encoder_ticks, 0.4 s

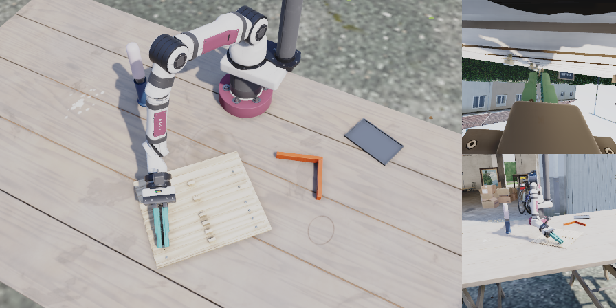R joints 13 64 103 109 69 -9, 549 40 31, 76 51 -39, -57 82 -3, 6. Camera 862 392 1091, -49 -25 -83, -46 89 0
2199,2779,3220,3290,2831,1941,6

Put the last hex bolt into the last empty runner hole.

2198,2779,3215,3284,2821,1951,0
